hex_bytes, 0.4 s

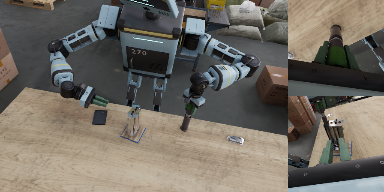R -141 812 814, 95 24 -17, -18 0 -98, 16. L 323 850 833, 0 100 0, -59 0 81, 36. Base. Camera 1007, 5 67 74, 100 -8 0

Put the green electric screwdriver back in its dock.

800800800800800800DA28047FF844800800800C1E800800800
